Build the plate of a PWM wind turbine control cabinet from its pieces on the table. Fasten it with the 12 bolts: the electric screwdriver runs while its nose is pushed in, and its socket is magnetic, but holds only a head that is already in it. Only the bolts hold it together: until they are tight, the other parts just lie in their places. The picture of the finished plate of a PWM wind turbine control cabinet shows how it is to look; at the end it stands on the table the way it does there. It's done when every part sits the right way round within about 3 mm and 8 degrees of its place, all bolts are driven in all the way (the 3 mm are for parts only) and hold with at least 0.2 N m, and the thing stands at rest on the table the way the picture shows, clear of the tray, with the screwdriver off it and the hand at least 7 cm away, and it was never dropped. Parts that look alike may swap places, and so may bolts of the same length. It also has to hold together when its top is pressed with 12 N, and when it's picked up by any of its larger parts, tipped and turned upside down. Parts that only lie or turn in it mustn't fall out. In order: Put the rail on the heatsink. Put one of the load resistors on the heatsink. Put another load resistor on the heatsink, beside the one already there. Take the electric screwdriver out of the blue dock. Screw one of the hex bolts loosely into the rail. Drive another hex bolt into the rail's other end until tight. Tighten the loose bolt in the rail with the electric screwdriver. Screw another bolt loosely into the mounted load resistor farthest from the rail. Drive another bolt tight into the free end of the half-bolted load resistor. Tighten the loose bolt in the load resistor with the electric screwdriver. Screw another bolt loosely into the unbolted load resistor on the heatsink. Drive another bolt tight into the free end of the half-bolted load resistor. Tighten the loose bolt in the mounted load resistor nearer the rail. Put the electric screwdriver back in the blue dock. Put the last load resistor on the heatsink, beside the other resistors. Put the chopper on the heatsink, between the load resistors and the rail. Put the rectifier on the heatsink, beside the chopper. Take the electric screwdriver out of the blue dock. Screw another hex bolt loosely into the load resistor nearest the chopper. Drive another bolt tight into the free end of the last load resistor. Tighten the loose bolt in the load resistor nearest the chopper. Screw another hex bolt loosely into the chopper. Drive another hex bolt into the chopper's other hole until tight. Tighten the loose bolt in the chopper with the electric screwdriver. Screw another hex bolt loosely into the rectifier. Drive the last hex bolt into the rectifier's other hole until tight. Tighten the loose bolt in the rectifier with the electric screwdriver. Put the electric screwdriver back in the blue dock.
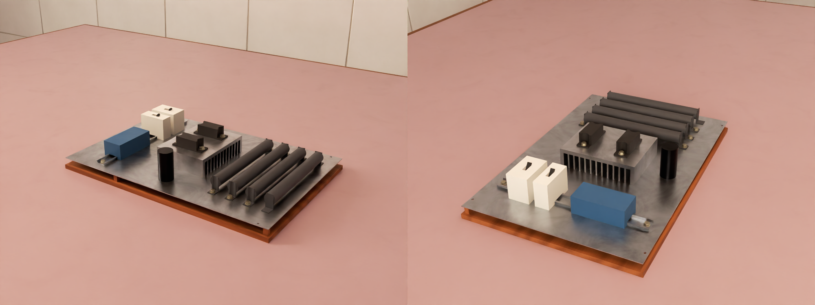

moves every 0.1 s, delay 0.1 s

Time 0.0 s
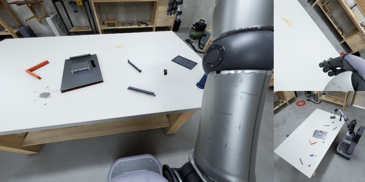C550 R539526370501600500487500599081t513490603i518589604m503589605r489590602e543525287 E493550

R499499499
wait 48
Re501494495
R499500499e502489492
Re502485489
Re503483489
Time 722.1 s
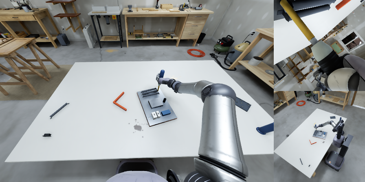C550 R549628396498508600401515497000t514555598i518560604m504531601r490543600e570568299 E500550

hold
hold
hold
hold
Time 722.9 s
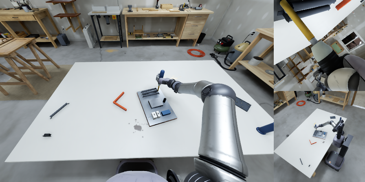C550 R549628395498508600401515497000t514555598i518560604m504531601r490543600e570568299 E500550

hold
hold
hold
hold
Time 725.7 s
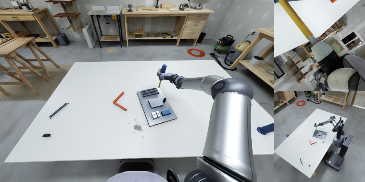C550 R549616395498507600401516497000t514555598i517560605m504531602r490543600e572559295 E500550

R496495495499499499500
R492498489497497498500t502513492r500501500
R484500480495494496500
R476500471493491495500
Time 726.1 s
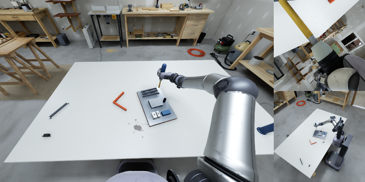C550 R548615393497508600402517495000t514555599i517560605m504531602r490543600e572557294 E500550

R469500463492488493500r500499500
R464501458490487492500t501512493
R462501455490486492500
R460501453489485492500e488470490
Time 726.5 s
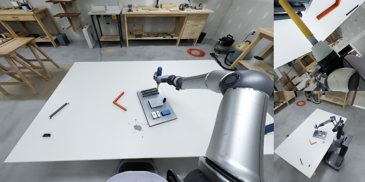C550 R538616382485518597404523481000t514555599i517560605m504531602r490543600e571549292 E500550

R460502453489485492500t501513492r500501500
R461503455489486491500t501514491
R464503460490487492500
R470502467492490494500t501512492r500499500
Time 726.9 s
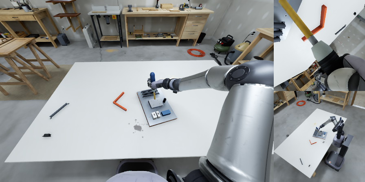C550 R526618368473530591411528464000t514555598i517561605m504531602r490544600e567541289 E500550

R478501476494493496500t501511493
R486500484496495497500
hold
Ri500492498r500501500
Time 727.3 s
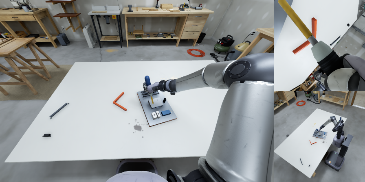C550 R519618360467537587416530456000t514556598i517561605m504531602r490543600e562536288 E500550

hold
hold
Rr500499500
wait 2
Rm500498498
Rr500501500
Rt501510494
hold
Rm500499500r500499500
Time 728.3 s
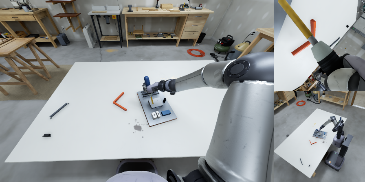C550 R519619360467537587416530455000t514555598i517560604m504531601r490543599e561535287 E500550

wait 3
Rm500498499r500501500
hold
hold
Rr500499499
Rr500498499
hold
Rr501500500
Rr500500501
hold
hold
Rr500501500
Rr500503501
Rr500502500
Rt500511494r500499499
Ri500493499r500496498
R498499500500500500500t500512493r500497499
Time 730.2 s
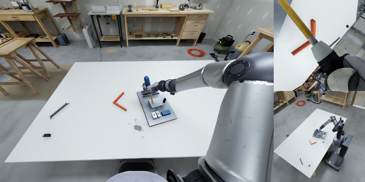C550 R519619360467537587416530455000t514554599i517560604m504531601r490544600e561535287 E500550

R497498503501500501500t501514491r500499500
R493496511503500504500r500501501
R489495519505500507500t501513492r500502501
R486493528507501510500t501511493
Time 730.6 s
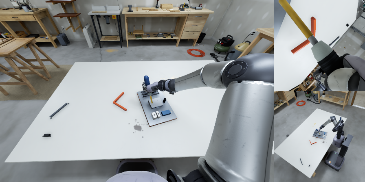C550 R518618362466535587415529455000t514556598i518561605m504531601r490543600e561536288 E500550

R484492533508501511500
R483492536509500512500r500499499
R483494537510500513500r500498499
R484496535510500513500
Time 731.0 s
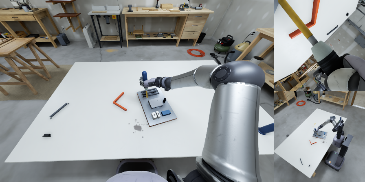C550 R513616373463523590412522458000t514556598i518561605m504531601r489544600e561544293 E500550

R486498532509501512500t500510494
R490505523507501508500
R493512514504501505500r500501500
R496518506502500503500t500511493e500525508
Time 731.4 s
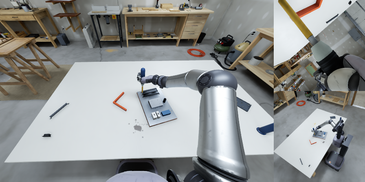C550 R509616383461510592410516460000t514555598i518560605m504531601r489543600e560554299 E500550

R498520502
R500516500r500499500
R500509499
Rt500510494
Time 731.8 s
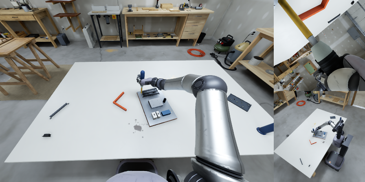C550 R508622384461508592409514460000t514556598i518560605m504531601r489543600e560561301 E500550

hold
R499499499r500501500
hold
Rt501511493
Rr501499500
hold
Rt500510494
hold
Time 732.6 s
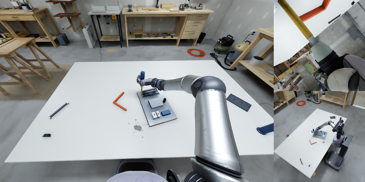C550 R509623384461508592409514460000t514556598i518560605m504531601r490543600e560562301 E500550

Ri499492498
Rt501511494
hold
Rt501512493i500493499
Rt501513492
Rt501514491
Rt501513492
Rt501512493
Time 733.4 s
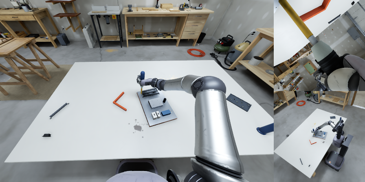C550 R509623384461508592409514460000t514555598i518560605m504531601r490543600e560562301 E500550

Rt501511493
hold
Rt501513492
Rt501511493
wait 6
Rt501510494
hold
hold
R500500499
R500501500
R501504500
R501505500
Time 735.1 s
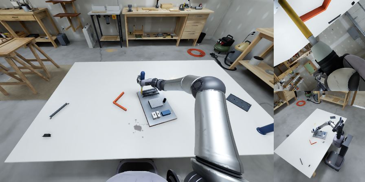C550 R509623384461508592409514460000t514555598i518560605m504531601r490543600e560563301 E500550

R501506499
R501505499
R501503499
hold
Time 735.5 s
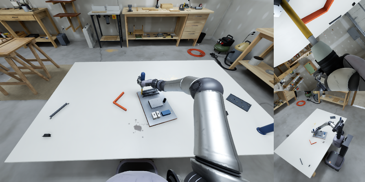C550 R509625384461508592409514460000t514555598i518560605m504531601r490543600e559564302 E500550

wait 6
R499499499
R499500499
R499501499
R499502499
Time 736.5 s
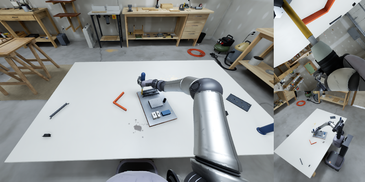C550 R510626385461508592409514460000t514555598i518560605m504531601r490543600e559565302 E500550

R500503499
R500504500
R499504500
R499506500
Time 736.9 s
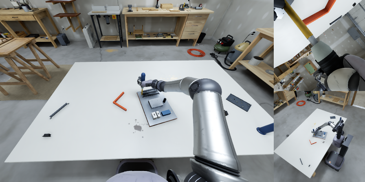C550 R510627385461508592409514460000t514555598i518560605m504531601r490543600e559566302 E500550

R499506500
R499506500
R499505500
hold
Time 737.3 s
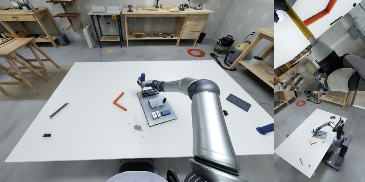C550 R510628385461508592409514460000t514555598i518560605m504531601r490543600e559567303 E500550

R499505500
R499506500r499500500
hold
R499506499
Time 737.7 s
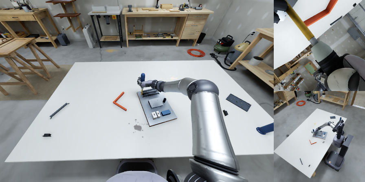C550 R510628386461508592409514460000t514555598i518560605m504531601r490543600e558568303 E500550

R500506499r500502501
hold
hold
Rr500499500
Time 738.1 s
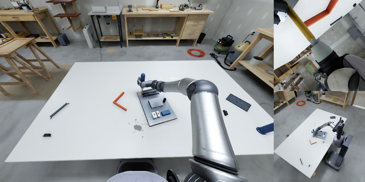C550 R510629386461509592409514460000t514555598i518560605m504531601r489544601e558568303 E500550

Rr500498499
hold
Rr500501500
R499505500r500501500
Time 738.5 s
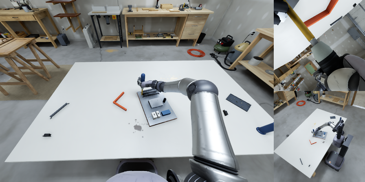C550 R510629386461509592409514460000t514555598i518560605m504531601r489543600e558568303 E500550

Rt502512493
Rr500498500
Rr500499500
Rr500499500
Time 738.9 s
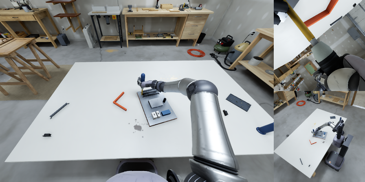C550 R510629386461509592409514460000t514554599i518560605m504531601r489544600e558568304 E500550

Rr500501500
hold
hold
Rr500499500
Rr500498499
hold
Rr501500500
Rr500501501
hold
Rr500499500
Rr500500499
Rr500501500
Rr500501500
Rr500499500
Rm500499499
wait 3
Rm500499500
hold
R500504499t502513492
R500502499m500498499
R500498498
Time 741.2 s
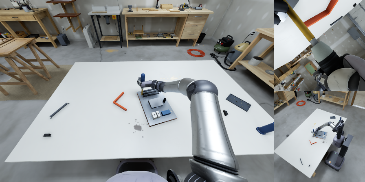C550 R510629386461509592409514460000t514555598i518560605m504532602r490543600e558568303 E500550

R500495498
R500492498
R499489498t501512493
R498484498
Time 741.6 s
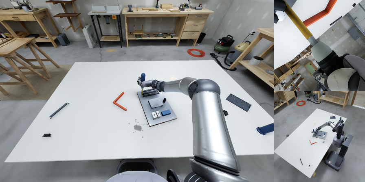C550 R510628385461509592409514460000t514555598i518560605m504532602r490543600e559566302 E500550

R497476497501500500500r500501500
R496472496
R497471497
R497475498r500499500
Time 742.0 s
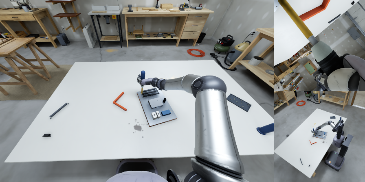C550 R509621384461507592409514460000t514554599i518560605m504532602r490544600e559562301 E500550

R498483498
R498490499t501513492
hold
Rr500501500
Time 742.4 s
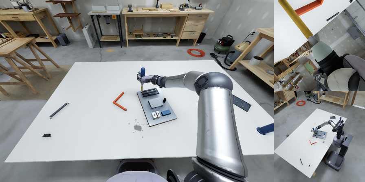C550 R509616384461507592409514460000t514555598i518560605m504532602r489543600e560557300 E500550

hold
R499498498
Rr500498499
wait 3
Rr500501501
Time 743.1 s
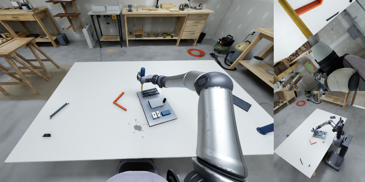C550 R509616384461507592409514460000t514555598i518560605m504532602r489543600e560557300 E500550

hold
hold
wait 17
B500498500
B500493500
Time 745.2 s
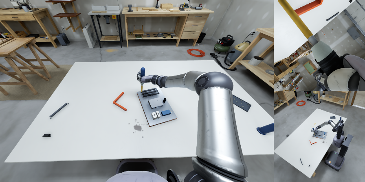C550 R509616384461507592409514460000t514555598i518560605m504532602r489544600e560557300 E500550

B500484500
B501475500
B501467501
B501460501
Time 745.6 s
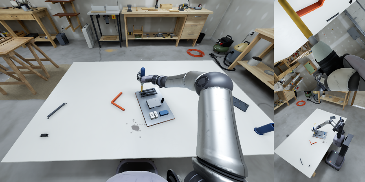C550 R509616384461508592409515460000t514555598i518560605m504532602r489544600e561557300 E500550

B501454501
B501448501
B501442501
B501437501
